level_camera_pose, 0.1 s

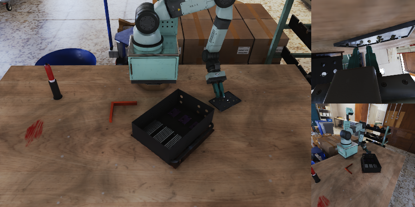R 339 862 1010, 18 58 -80, 97 0 22, 15. Camera 897, 0 67 74, 100 0 0
R585715502518558420597500522015

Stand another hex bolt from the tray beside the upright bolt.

R585717502518558420597500522011
